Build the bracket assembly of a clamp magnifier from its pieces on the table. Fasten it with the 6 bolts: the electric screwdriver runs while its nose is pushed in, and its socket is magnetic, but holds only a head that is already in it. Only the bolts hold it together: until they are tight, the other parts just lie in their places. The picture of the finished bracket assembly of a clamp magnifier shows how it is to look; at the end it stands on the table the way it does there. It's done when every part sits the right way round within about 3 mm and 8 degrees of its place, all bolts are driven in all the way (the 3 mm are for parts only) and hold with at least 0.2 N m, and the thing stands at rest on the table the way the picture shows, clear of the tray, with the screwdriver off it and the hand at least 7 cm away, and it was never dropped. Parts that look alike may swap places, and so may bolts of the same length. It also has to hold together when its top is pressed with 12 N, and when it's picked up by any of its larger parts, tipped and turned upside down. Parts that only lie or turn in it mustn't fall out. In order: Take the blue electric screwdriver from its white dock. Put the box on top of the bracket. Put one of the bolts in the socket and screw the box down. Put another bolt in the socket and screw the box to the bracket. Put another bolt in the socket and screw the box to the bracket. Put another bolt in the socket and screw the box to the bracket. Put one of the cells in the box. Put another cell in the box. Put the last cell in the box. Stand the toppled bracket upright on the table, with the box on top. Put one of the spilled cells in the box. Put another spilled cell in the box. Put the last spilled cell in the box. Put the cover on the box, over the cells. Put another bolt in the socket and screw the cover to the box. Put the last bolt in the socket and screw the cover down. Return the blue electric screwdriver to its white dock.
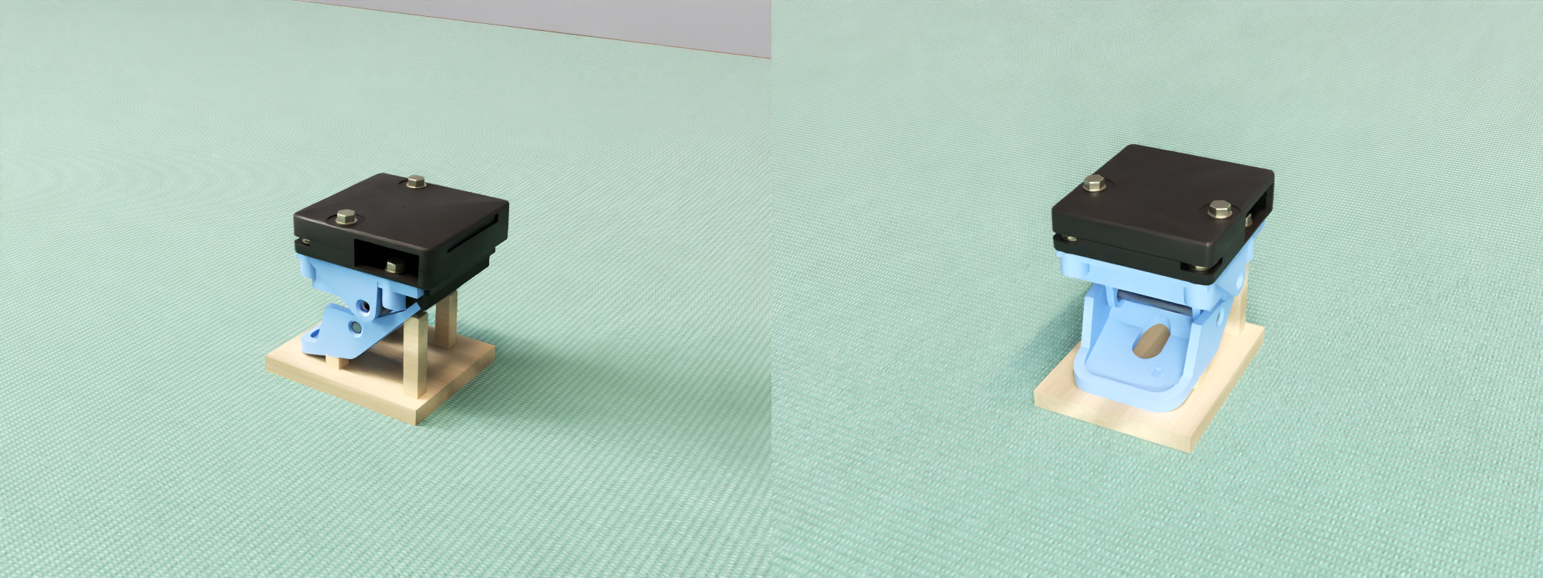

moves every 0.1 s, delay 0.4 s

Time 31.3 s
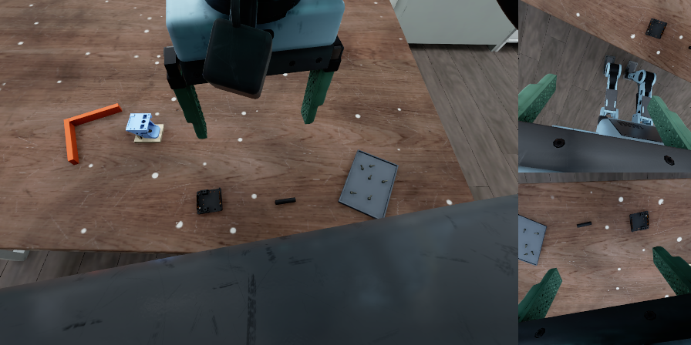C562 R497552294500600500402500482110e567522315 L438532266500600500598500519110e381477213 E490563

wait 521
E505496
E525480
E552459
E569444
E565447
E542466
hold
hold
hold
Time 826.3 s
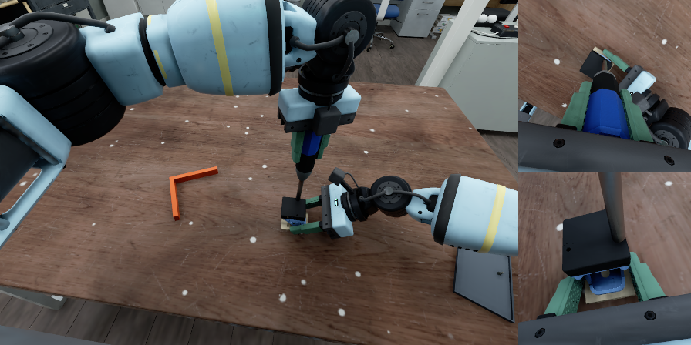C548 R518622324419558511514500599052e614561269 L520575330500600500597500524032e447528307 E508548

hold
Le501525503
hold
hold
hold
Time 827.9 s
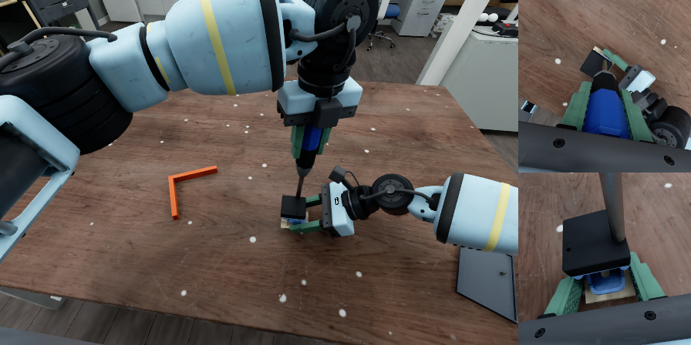C548 R518621324419558511513500599052e614560269 L520570330500600500597500523032e447530307 E508548

L500496500e500494499
Re502501500 L500497500
Le499494499
hold
hold
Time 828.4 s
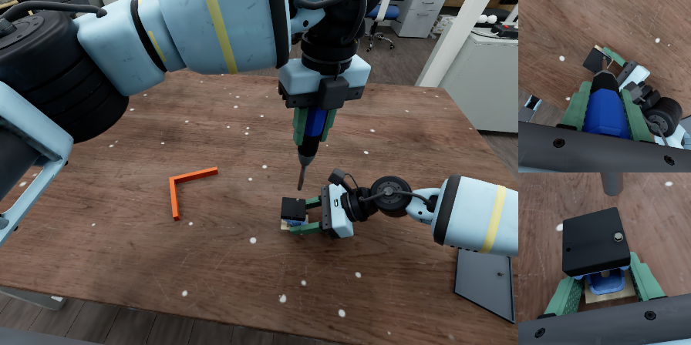C548 R518622324419558511513500599052e614561269 L520565330500600500597501523032e448526307 E508548

hold
hold
hold
hold
hold
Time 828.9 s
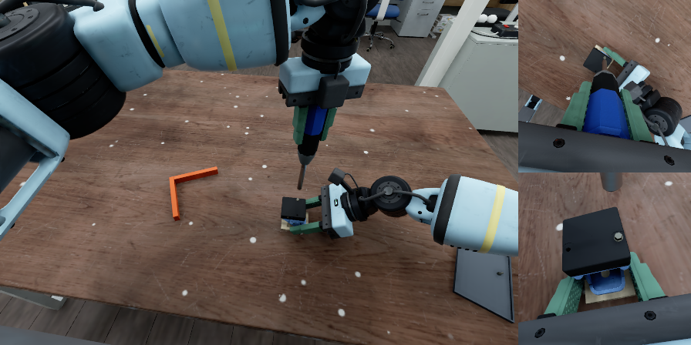C548 R518622324419558511513500599052e614561269 L520564330500600500597500523032e448525306 E508548

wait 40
R500500500500500500518
hold
hold
hold
R502498499
R507495499
R514490498
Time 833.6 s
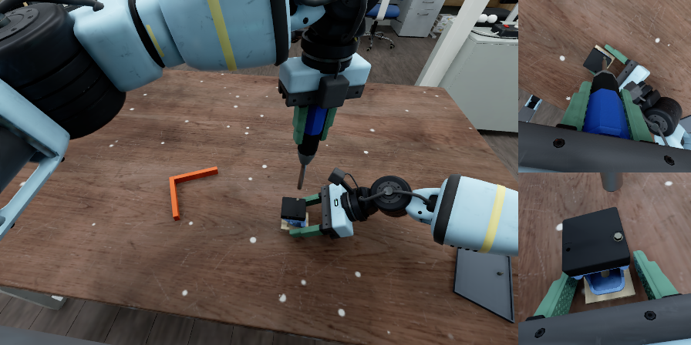C548 R518622324419558511513500599070e614561269 L520564330500600500597500523032e448525306 E508548

R523484497
R528478497
R528471496
R529470493500499498500
R536480489499497493500
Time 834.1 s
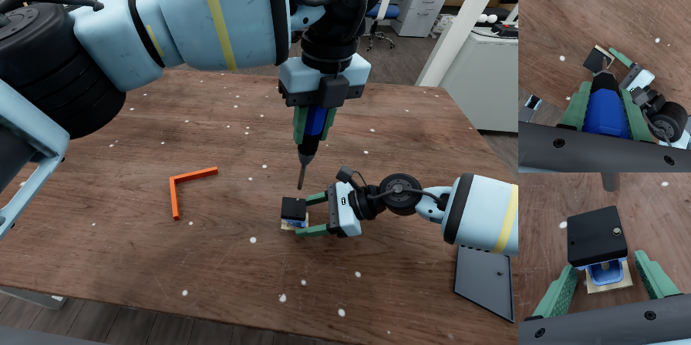C548 R524618323419558511514500599070e618559265 L520564330500600500597500523032e448525306 E508548

R543492485498496488460e515477483
R546502483498495485460
R548508481499494484460
R550510481499494484500
R552508482499494483500e510487482
